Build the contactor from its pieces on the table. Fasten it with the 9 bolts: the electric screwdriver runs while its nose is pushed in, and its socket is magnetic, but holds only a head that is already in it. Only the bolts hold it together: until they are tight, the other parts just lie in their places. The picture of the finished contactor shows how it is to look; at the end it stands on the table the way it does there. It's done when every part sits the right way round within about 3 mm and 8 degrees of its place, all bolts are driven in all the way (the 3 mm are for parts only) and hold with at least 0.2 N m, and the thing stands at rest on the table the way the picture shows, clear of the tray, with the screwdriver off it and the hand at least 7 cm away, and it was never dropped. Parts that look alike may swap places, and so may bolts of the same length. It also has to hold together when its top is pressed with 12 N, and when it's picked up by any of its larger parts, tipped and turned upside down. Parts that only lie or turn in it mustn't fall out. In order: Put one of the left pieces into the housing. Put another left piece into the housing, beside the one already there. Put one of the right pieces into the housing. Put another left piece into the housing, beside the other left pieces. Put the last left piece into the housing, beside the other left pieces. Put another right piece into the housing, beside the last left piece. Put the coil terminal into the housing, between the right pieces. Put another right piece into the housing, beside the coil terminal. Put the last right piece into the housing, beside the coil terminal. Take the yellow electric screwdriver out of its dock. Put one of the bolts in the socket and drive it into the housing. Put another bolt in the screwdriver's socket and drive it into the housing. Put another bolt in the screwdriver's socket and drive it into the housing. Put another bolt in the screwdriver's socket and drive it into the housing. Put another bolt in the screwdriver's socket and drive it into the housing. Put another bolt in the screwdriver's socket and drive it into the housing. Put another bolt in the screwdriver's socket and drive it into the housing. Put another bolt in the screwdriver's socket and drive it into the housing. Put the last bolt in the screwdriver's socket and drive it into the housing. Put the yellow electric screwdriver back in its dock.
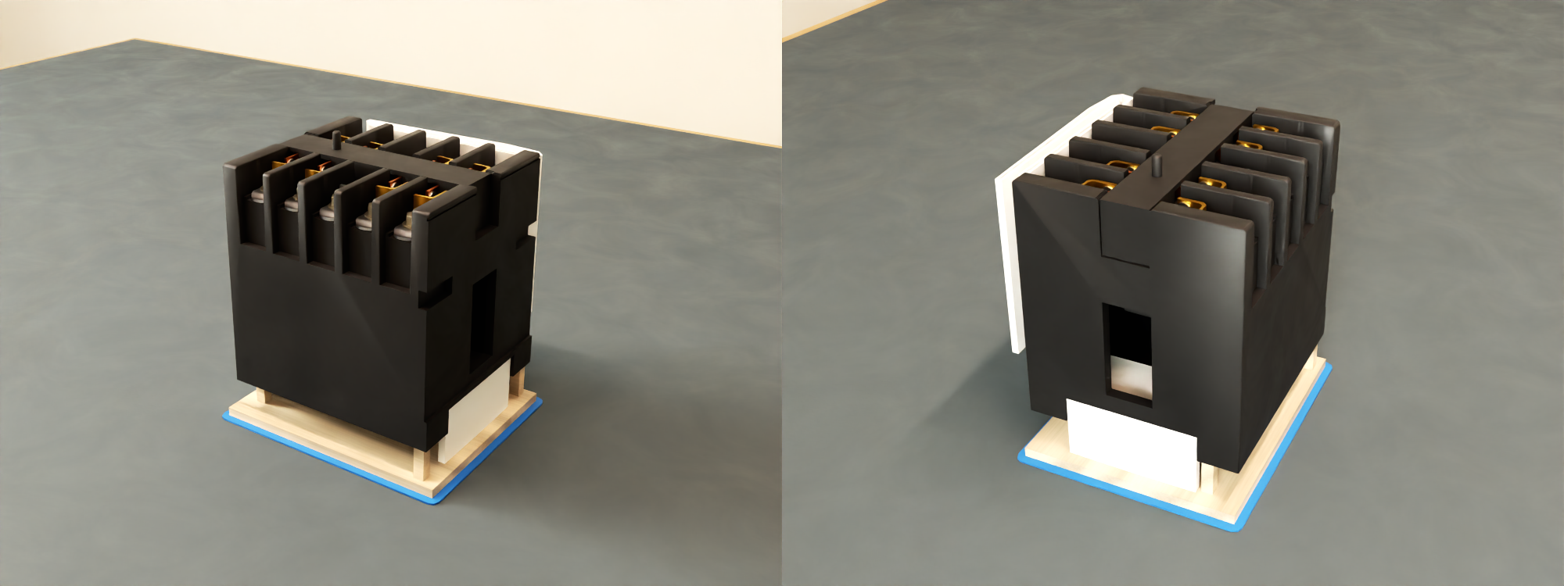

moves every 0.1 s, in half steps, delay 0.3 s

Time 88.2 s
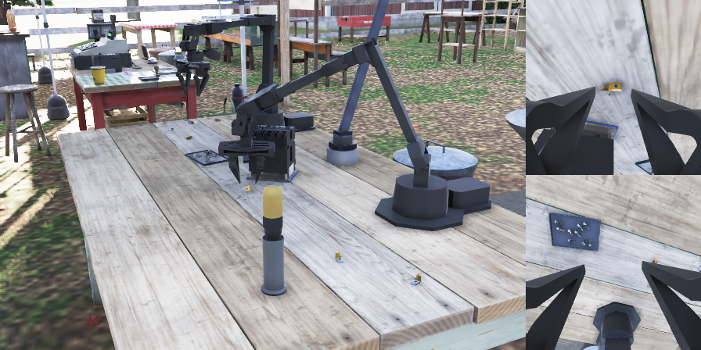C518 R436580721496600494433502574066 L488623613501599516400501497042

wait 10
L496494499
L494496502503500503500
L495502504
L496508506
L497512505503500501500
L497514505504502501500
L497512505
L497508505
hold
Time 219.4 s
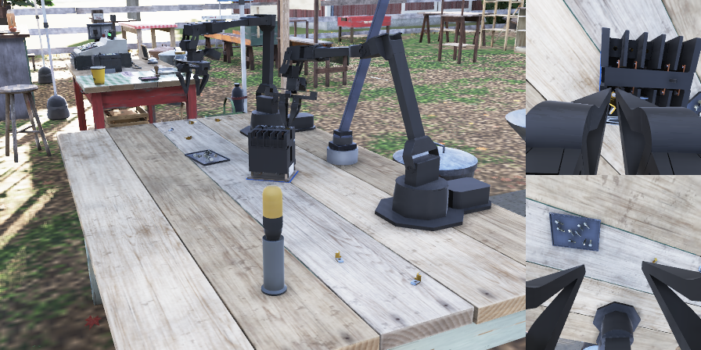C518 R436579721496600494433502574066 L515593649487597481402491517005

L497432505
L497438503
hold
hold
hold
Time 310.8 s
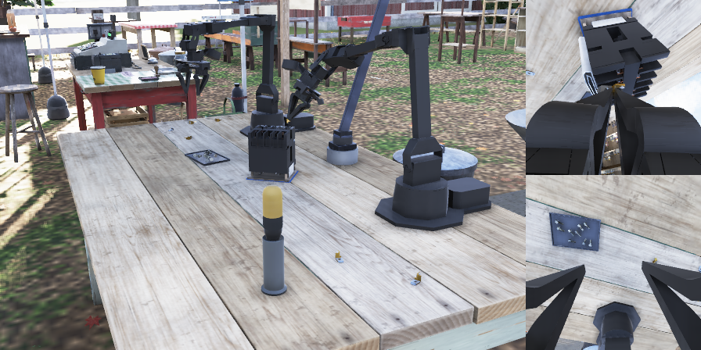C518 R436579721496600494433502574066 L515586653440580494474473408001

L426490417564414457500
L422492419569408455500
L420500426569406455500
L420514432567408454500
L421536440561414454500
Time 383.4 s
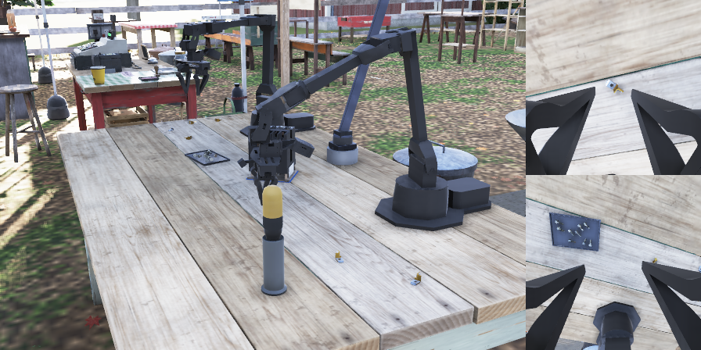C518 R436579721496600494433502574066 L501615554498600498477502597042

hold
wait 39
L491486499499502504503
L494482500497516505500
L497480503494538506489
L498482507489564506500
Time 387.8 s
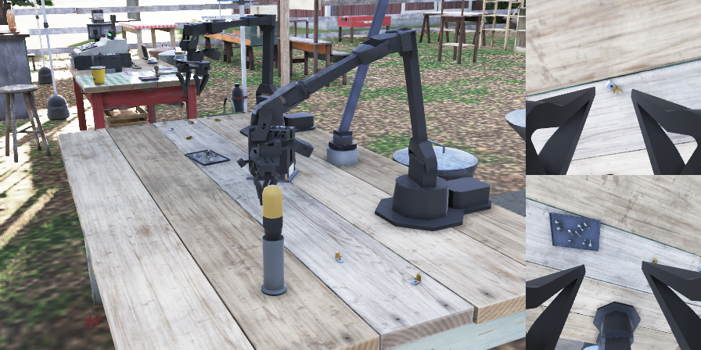C518 R436579721496600494433502574066 L501615554498600498477501597045

L500484513487586504485
L501486515484602503500
L503488514484612501493
L502488512483616499500
L502488512482616498494
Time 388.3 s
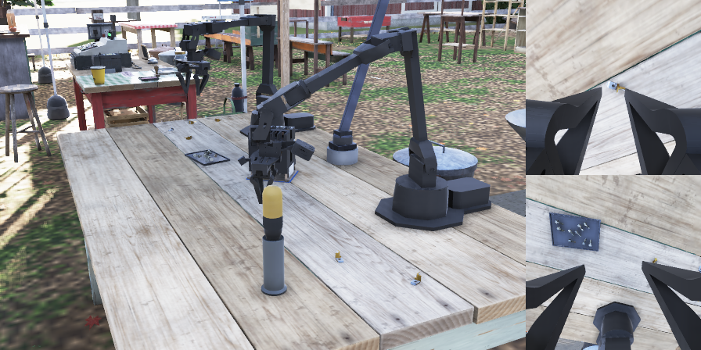C518 R436579721496600494433502574066 L501615555497600494520506598027

L500488513482616498500
L502490512482616496500
L502490512482616496500
L503496514482612491500
L504508513483608487500
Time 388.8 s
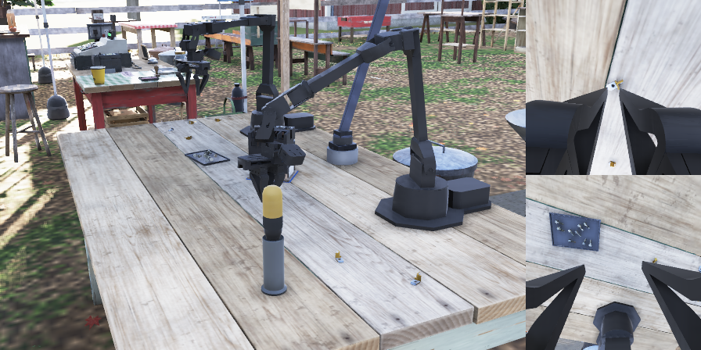C518 R436579721496600494433502574066 L503617557495599487585511551014

L506516513485598486503
L506516511487578487500
L504514507492554490495
hold
hold
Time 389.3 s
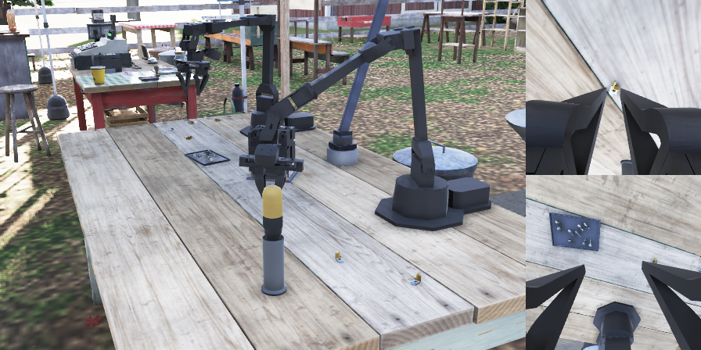C518 R436579721496600494433502574066 L504619559493598481598504481017

L499498503498506501500
hold
hold
hold
hold
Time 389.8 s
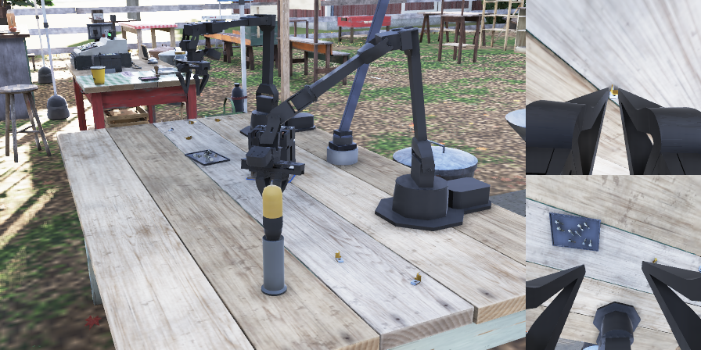C518 R436579721496600494433502574066 L505621560493598480595500470011

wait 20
L498500501499498503500
L496504499
L495510497499496503500
L495516497498496501500
L494518496
L496518495
L496514495
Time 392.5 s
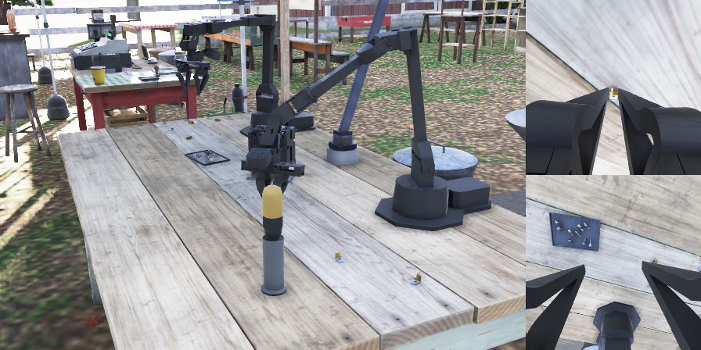C518 R436579721496600494433502574066 L505622559493598480596500471011

L497508497497498503500
hold
hold
L498498501
hold
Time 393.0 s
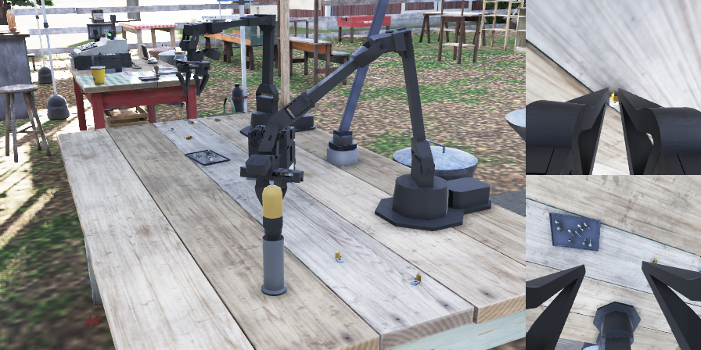C518 R436579721496600494433502574066 L504626559494598479596500472011

hold
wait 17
L496494501501502502489
hold
L494492502
hold
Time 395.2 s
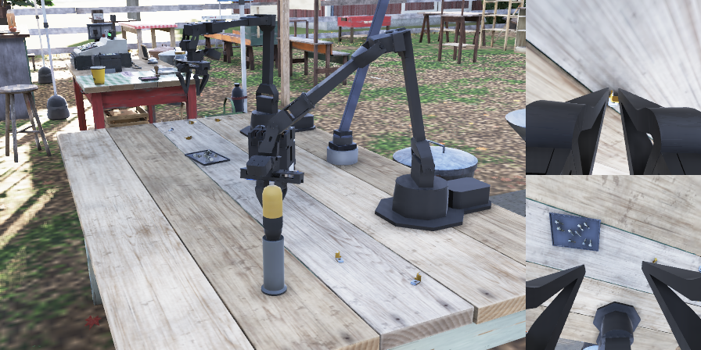C518 R436579721496600494433502574066 L504626559494597478596500473011

hold
hold
L492488501499500504500
hold
hold
hold
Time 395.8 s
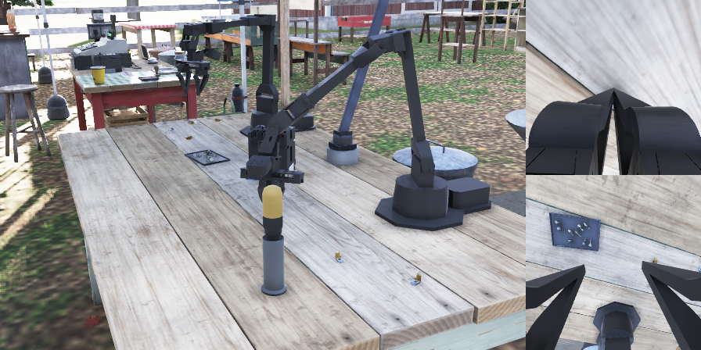C518 R436579721496600494433502574066 L504626559494597478596500472000

hold
hold
hold
hold
hold
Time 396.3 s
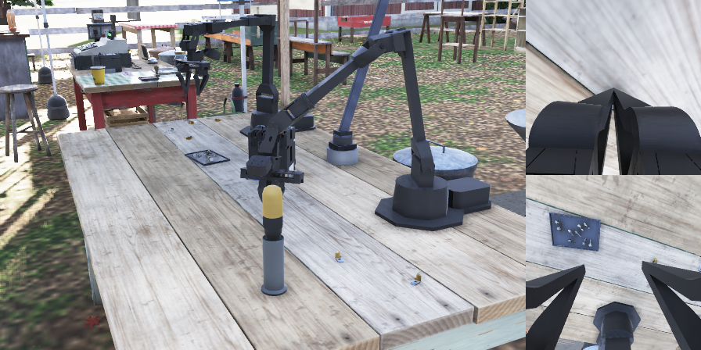C518 R436579721496600494433502574066 L504626559494597478596500472000

hold
hold
hold
hold
hold
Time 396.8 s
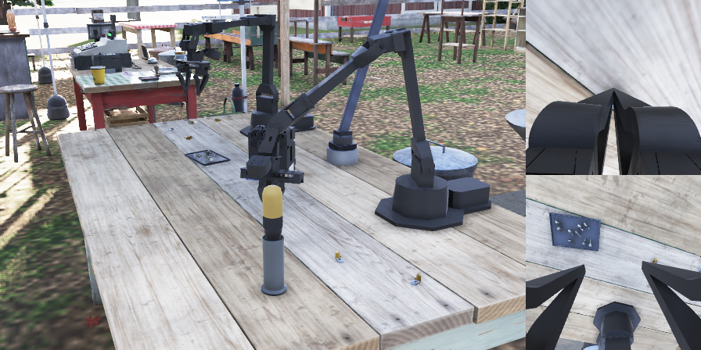C518 R436579721496600494433502574066 L504626559494597478596500472000

hold
hold
hold
hold
hold
hold
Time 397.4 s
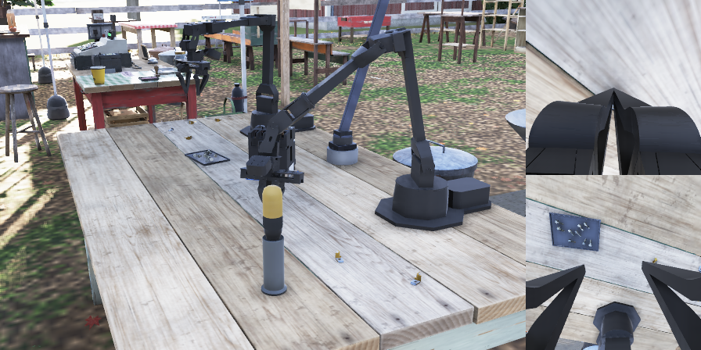C518 R436579721496600494433502574066 L504626559494597478596500472000

hold
hold
hold
hold
hold
hold
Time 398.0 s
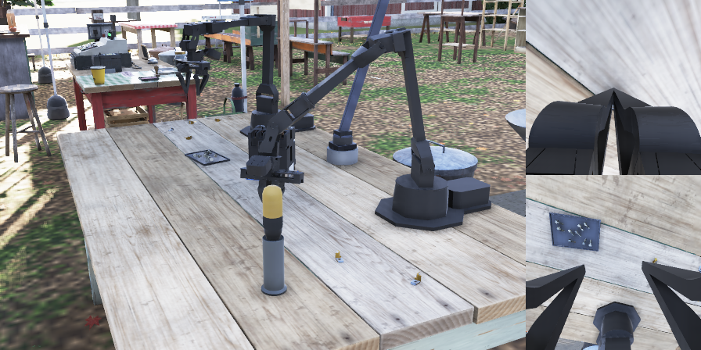C518 R436579721496600494433502574066 L504626559494597478596500472000

hold
hold
hold
hold
hold
hold
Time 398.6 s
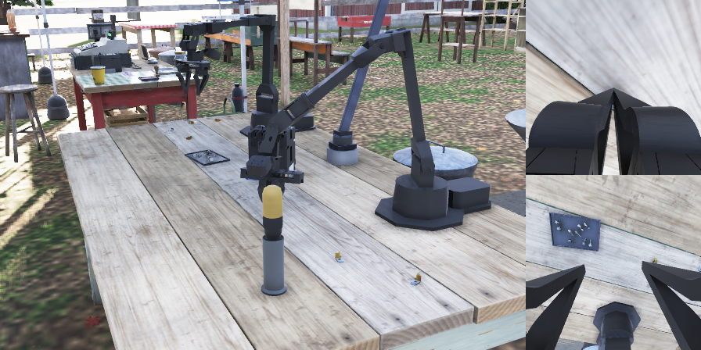C518 R436579721496600494433502574066 L504626559494597478596500472000

hold
hold
hold
hold
hold
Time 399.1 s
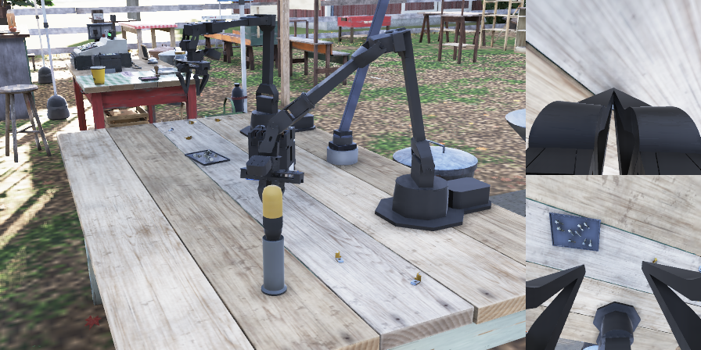C518 R436579721496600494433502574066 L504626559494597478596500472000

hold
hold
hold
hold
hold
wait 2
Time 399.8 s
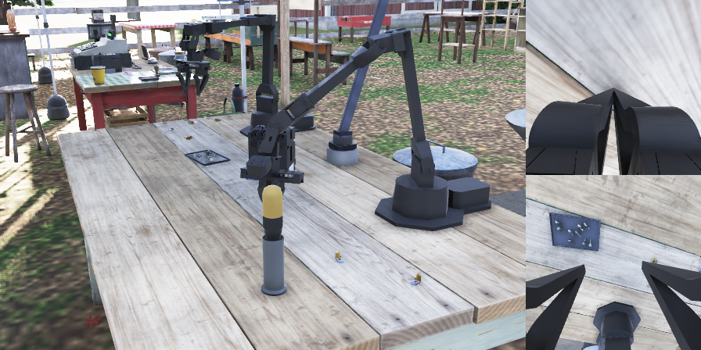C518 R436579721496600494433502574066 L504626559494597478596500472000

hold
hold
hold
hold
hold
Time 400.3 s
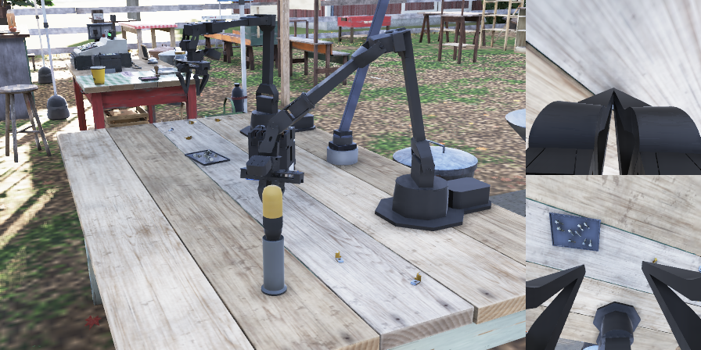C518 R436579721496600494433502574066 L504626559494597478596500472000

hold
hold
hold
hold
hold
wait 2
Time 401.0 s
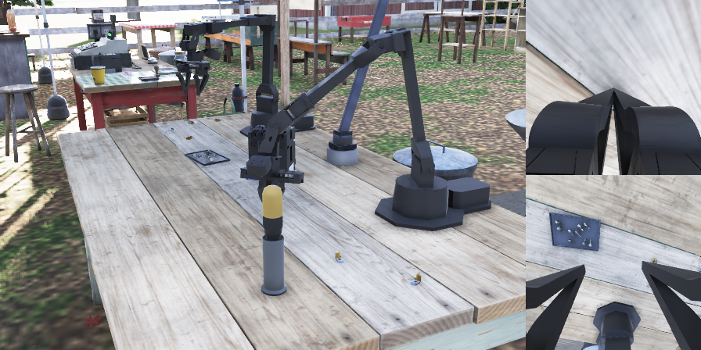C518 R436579721496600494433502574066 L504626559494597478596500472000

hold
hold
hold
hold
hold
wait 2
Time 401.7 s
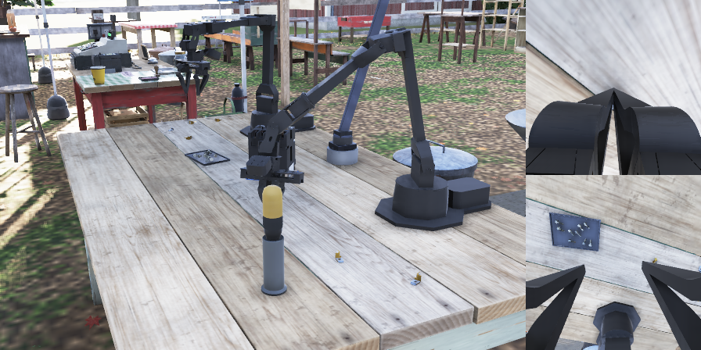C518 R436579721496600494433502574066 L504626559494597478596500472000

hold
hold
hold
hold
hold
hold
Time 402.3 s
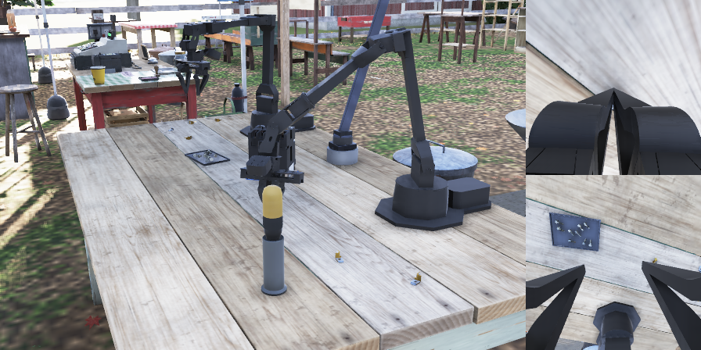C518 R436579721496600494433502574066 L504626559494597478596500472000

hold
hold
hold
hold
hold
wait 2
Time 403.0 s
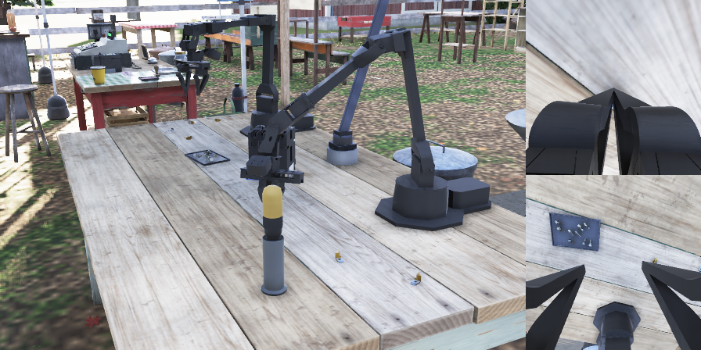C518 R436579721496600494433502574066 L504626559494597478596500472000

hold
hold
hold
hold
hold
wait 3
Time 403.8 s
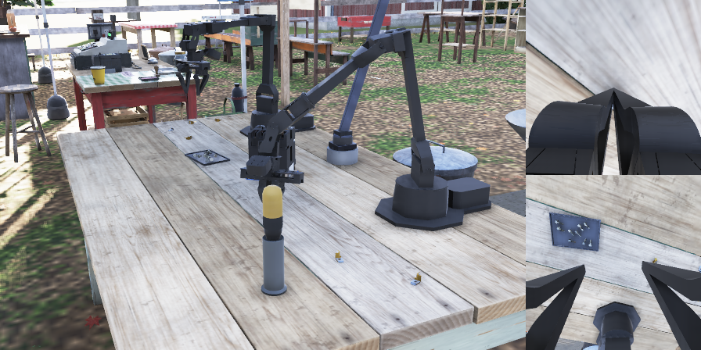C518 R436579721496600494433502574066 L504626559494597478596500472000

hold
hold
hold
hold
hold
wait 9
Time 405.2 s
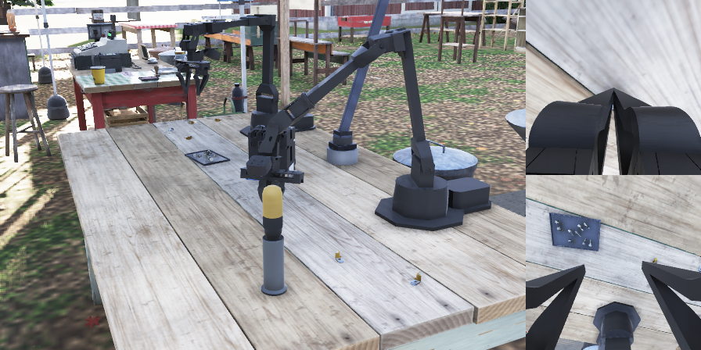C518 R436579721496600494433502574066 L504626559494597478596500472000

hold
hold
hold
hold
hold
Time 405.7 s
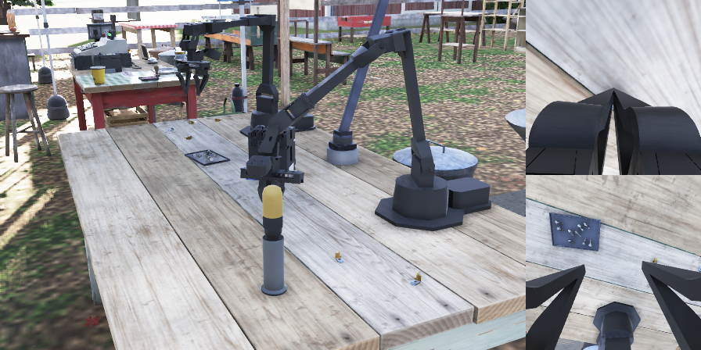C518 R436579721496600494433502574066 L504626559494597478596500472000

hold
hold
hold
hold
hold
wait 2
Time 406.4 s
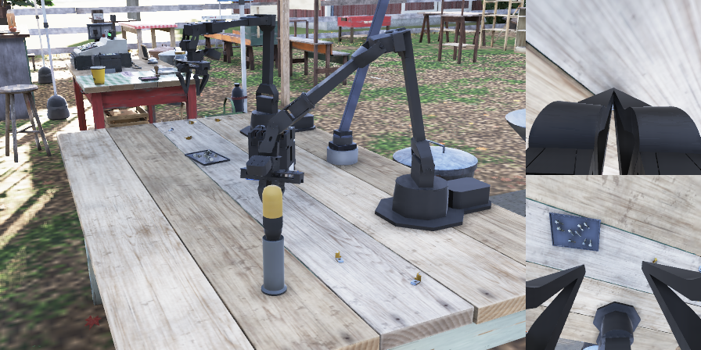C518 R436579721496600494433502574066 L504626559494597478596500472000

hold
hold
hold
hold
hold
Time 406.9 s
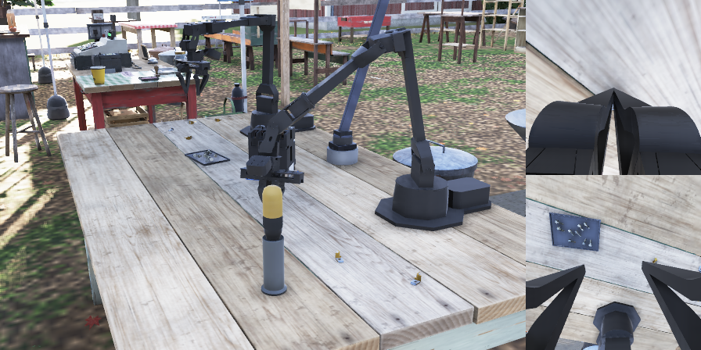C518 R436579721496600494433502574066 L504626559494597478596500472000

hold
hold
hold
hold
hold
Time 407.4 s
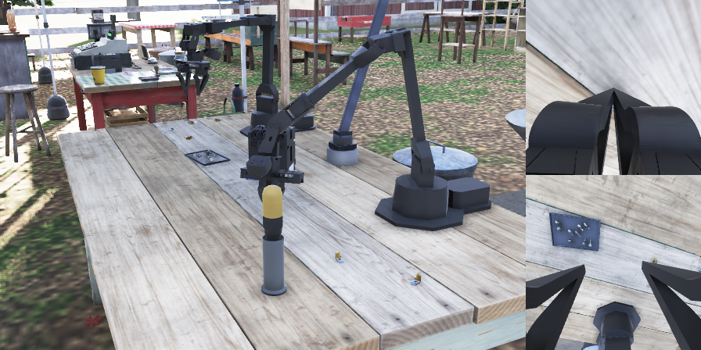C518 R436579721496600494433502574066 L504626559494597478596500472000

hold
hold
hold
hold
hold
hold
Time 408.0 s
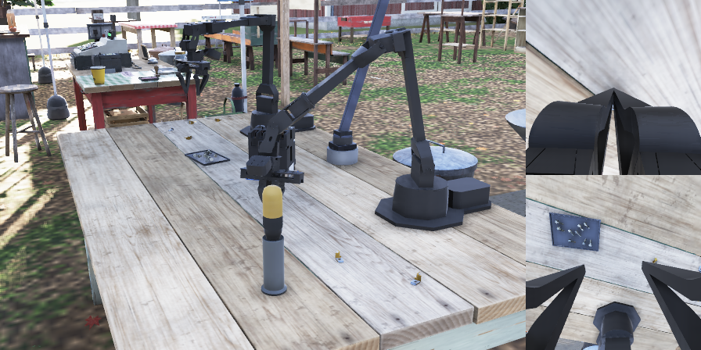C518 R436579721496600494433502574066 L504626559494597478596500472000

hold
hold
hold
hold
hold
hold
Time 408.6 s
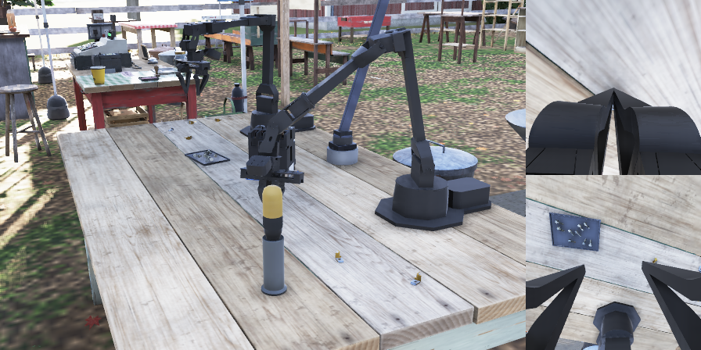C518 R436579721496600494433502574066 L504626559494597478596500472000

hold
hold
hold
hold
hold
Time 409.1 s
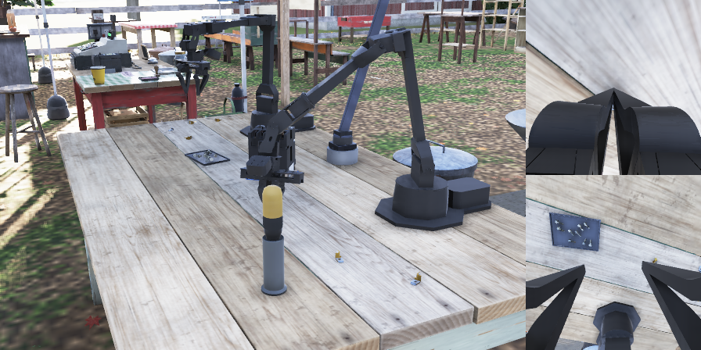C518 R436579721496600494433502574066 L504626559494597478596500472000

hold
hold
hold
hold
hold
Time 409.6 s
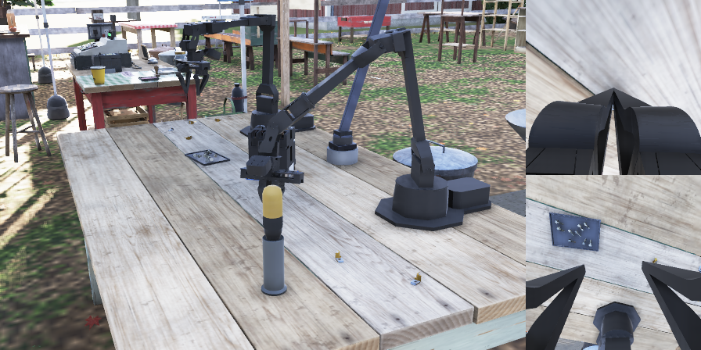C518 R436579721496600494433502574066 L504626559494597478596500472000

hold
hold
hold
hold
hold
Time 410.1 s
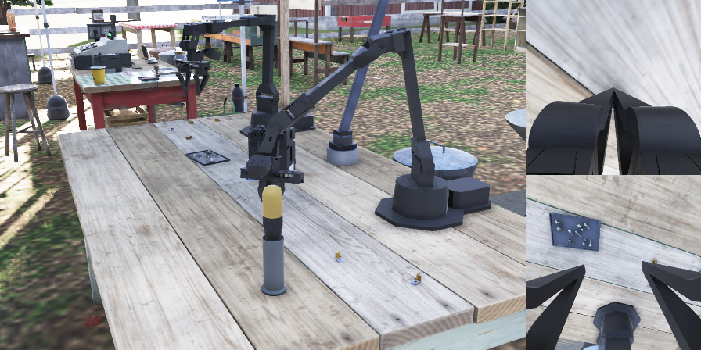C518 R436579721496600494433502574066 L504626559494597478596500472000

hold
hold
hold
hold
hold
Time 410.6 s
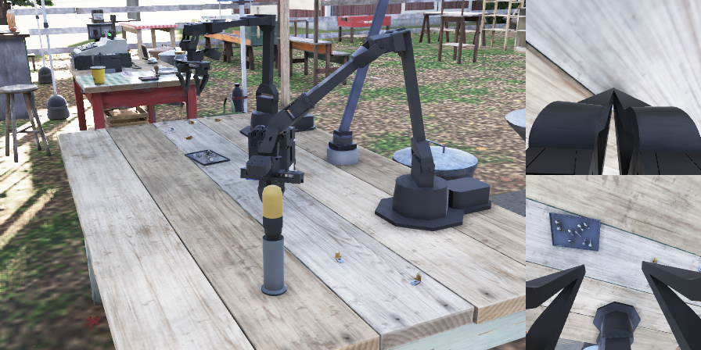C518 R436579721496600494433502574066 L504626559494597478596500472000

hold
hold
hold
hold
hold
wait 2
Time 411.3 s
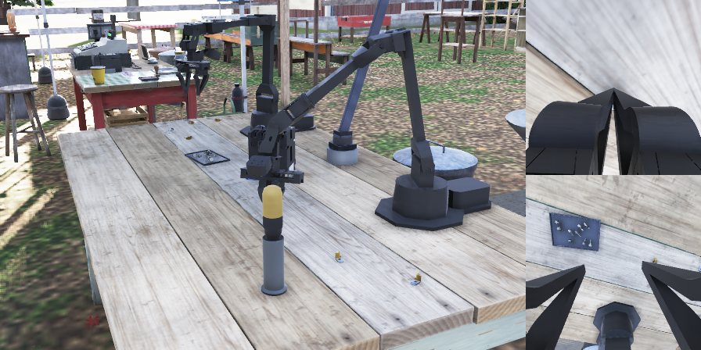C518 R436579721496600494433502574066 L504626559494597478596500472000

hold
hold
hold
hold
hold
hold
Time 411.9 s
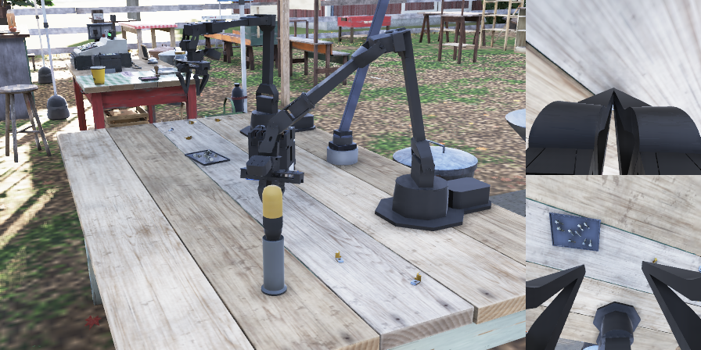C518 R436579721496600494433502574066 L504626559494597478596500472000

hold
hold
hold
hold
hold
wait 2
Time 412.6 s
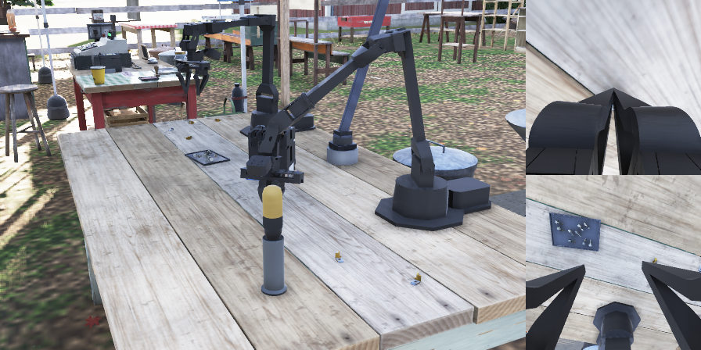C518 R436579721496600494433502574066 L504626559494597478596500472000

hold
hold
hold
hold
hold
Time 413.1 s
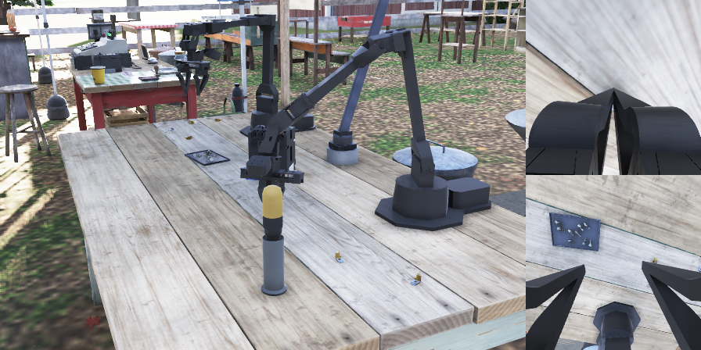C518 R436579721496600494433502574066 L504626559494597478596500472000

hold
hold
hold
hold
hold
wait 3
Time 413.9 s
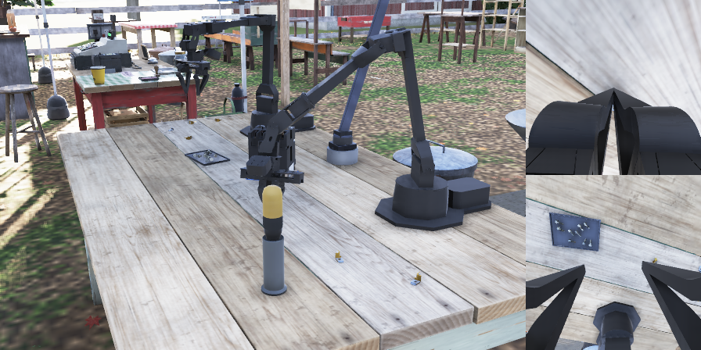C518 R436579721496600494433502574066 L504626559494597478596500472000

hold
hold
hold
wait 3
L491478499
L492466501
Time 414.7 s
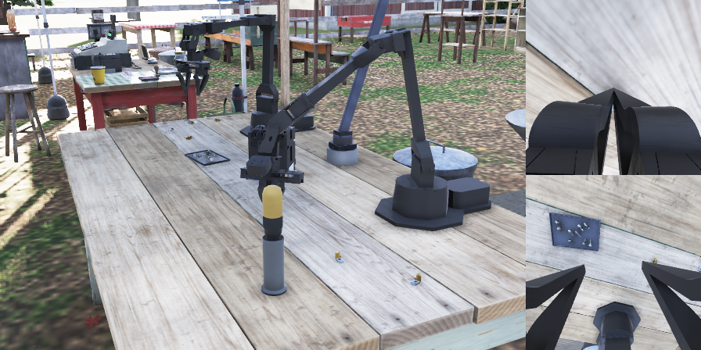C518 R436579721496600494433502574066 L504626559494597478596500472000

L492456501
L487454500
hold
hold
hold
hold
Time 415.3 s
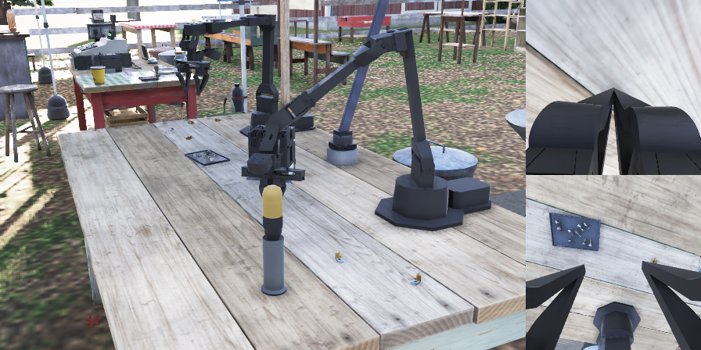C518 R436579721496600494433502574066 L505624559496597478596498472000

hold
hold
hold
hold
R499486496
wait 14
L484474501
hold
hold
hold
hold
hold
hold
L484474501501500508514
L484474501501500508507
L484474503501502510509
L482470502
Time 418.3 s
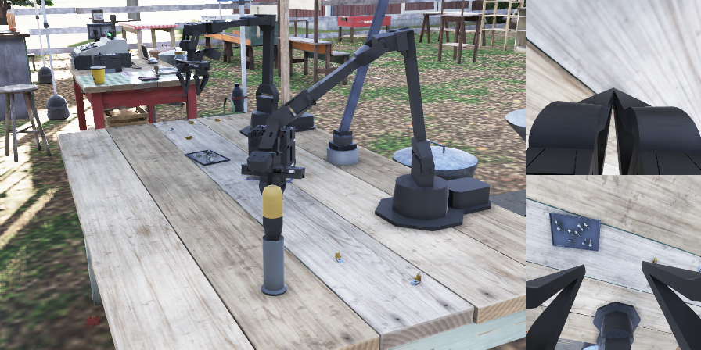C518 R436579721496600494433502574066 L505623559496597478596498472000

L480468503503502509505
L480466504503502509500
L480466503
hold
hold
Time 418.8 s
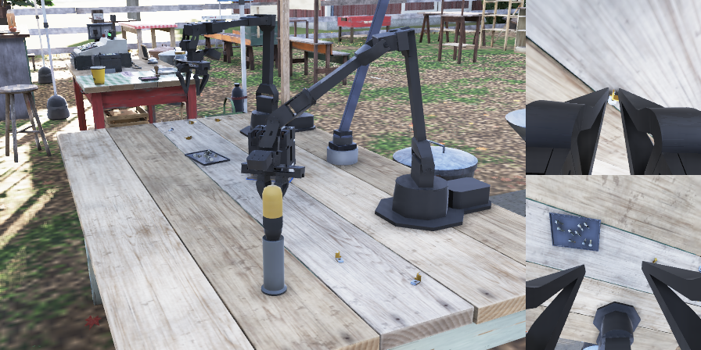C518 R436579721496600494433502574066 L505623559495598479596499472012

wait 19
L485474499
L485476499501502508500
L491482497501508508500
L496490493502514506500
L501504489501520504500
